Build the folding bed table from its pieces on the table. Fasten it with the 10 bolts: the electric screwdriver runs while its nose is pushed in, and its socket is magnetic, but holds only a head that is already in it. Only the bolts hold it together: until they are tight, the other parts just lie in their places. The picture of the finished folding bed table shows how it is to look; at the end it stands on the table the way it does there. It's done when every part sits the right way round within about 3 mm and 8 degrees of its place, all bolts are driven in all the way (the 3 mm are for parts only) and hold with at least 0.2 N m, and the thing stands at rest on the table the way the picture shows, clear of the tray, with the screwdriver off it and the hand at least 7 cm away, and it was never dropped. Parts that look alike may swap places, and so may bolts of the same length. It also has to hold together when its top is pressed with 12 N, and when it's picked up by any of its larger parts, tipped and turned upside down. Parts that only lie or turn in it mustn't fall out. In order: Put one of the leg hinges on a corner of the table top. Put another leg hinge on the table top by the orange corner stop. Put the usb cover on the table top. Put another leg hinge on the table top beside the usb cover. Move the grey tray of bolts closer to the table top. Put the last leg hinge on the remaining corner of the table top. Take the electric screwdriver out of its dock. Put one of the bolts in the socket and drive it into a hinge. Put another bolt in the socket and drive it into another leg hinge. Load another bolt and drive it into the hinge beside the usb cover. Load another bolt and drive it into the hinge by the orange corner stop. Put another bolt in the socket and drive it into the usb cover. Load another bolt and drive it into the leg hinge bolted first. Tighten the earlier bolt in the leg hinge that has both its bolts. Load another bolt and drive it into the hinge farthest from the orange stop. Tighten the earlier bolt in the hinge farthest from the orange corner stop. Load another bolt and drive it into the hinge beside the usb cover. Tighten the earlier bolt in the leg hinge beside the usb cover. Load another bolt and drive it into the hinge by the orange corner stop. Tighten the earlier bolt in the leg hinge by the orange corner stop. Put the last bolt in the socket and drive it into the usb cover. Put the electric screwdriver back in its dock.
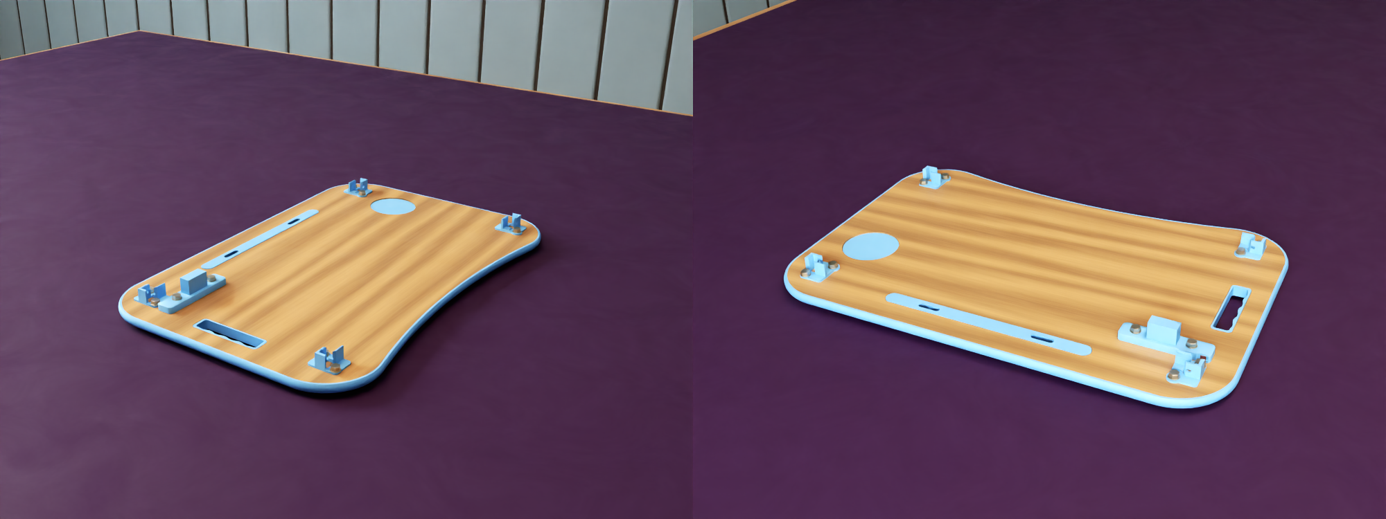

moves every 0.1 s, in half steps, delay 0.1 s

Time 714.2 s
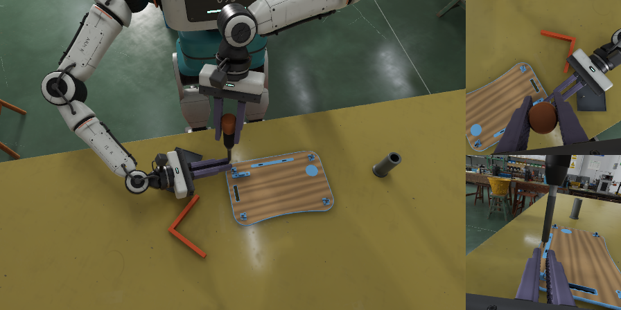C564 R502701340591524533534501406010e396652369 L502655336493593464402500519034e575583388

R556508508496500512500 L556490510500506500500
R570508509495500514500 L576498513500508500500
R578508511493500516500 L590506513502510500500e585514539
R580508511493500516500 L595510516502510500500
R578508511493500516500 L595510518500510500500
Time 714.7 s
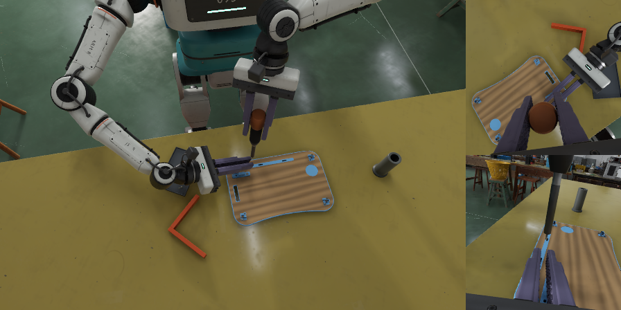C564 R520703342587536533535500406010e404651363 L521654338490593464404500526034e591585395

R578506509493500518500e563468468 L595510518500510498500
R576506509493502518500 L595510518502510498500
R576508509493502516500 L595510518502510500500
R574510511493500516500 L593510518500510500500e561536566
R566510511495500514500 L591508516500510498500
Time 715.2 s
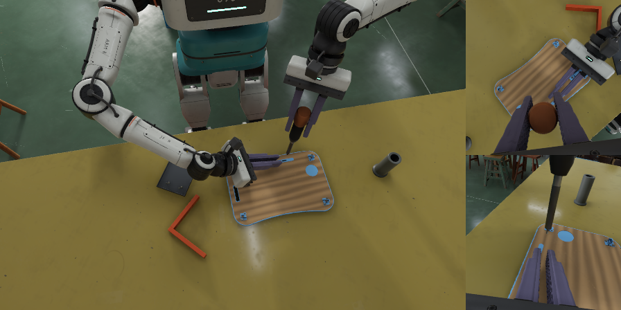C564 R541705345581551530535501406010e421644355 L547657343486593465407500536034e613594410

R552512508496500512500 L584510513500510498500
R536518503496502508500 L566520511500508500500
R522520503498502504500 L544528508500504500500
R508520502 L522532505
R500518500 L508530502e504506504
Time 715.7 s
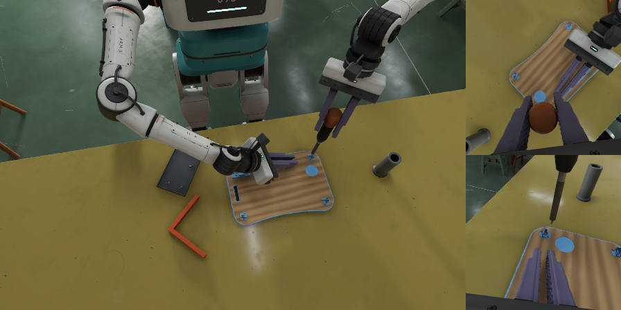C564 R552710347576558528534501406010e436641353 L565663346484593466409500542034e624604424

R500514500 L502522500
R500510500 L502512500
R500506500
L500500500500502500500
hold
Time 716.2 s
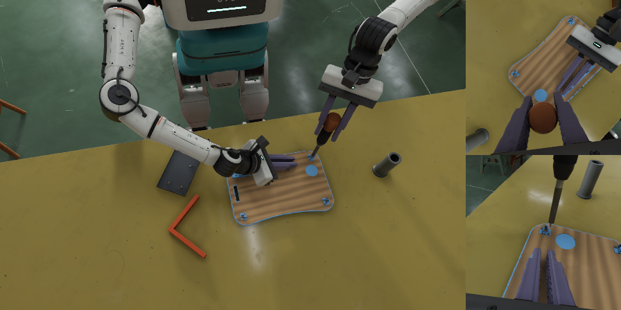C564 R552712347577558528534500406010e437643354 L565668346485593466409500542034e625605425

hold
hold
hold
hold
hold
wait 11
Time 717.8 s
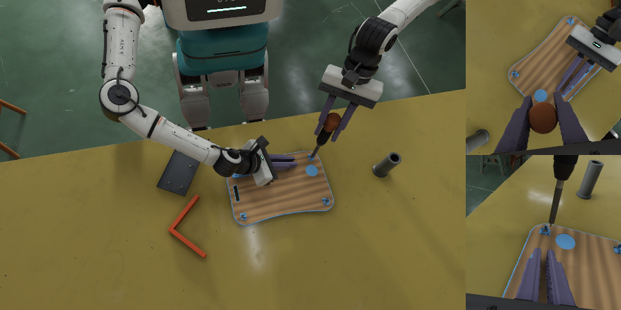C564 R552712347577557528534500406010e437643354 L565668346484593466410500543034e625605425

hold
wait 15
L500504500
L500512502
L500516502
L500514502
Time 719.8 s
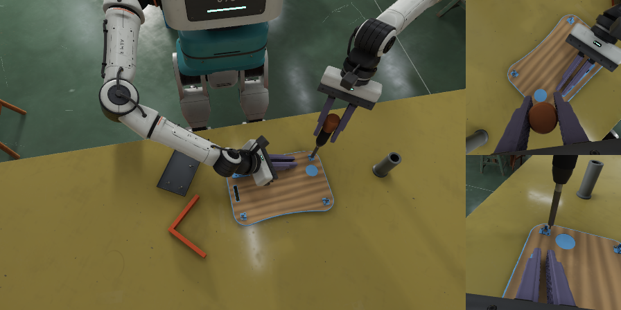C564 R552712347577557528534500406010e437643354 L565670346484593466410500543034e625606425

L500510502
L500506500
L500504500
L500504500
hold
